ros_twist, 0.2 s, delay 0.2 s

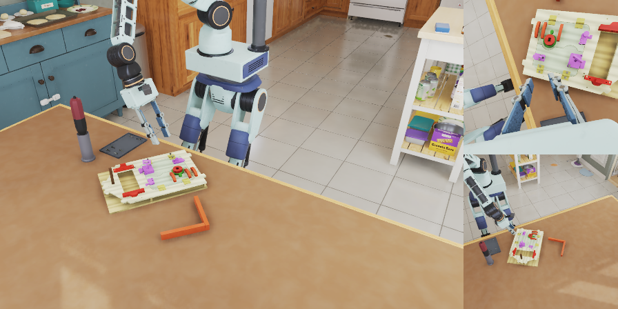R 489 87 100, -8 37 -93, 99 -7 -11, 40. Base. Camera 1338 923 773, -71 -46 -54, -54 84 0

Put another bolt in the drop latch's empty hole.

twist: {linear: {x: 0.016, y: -0.044, z: 0.009}, angular: {x: 0.08, y: 0.30, z: -0.65}}
gripper: {position: 0.040}
cmd_vel: {linear: {x: 0.000, y: 0.000}, angular: {z: 0.00}}
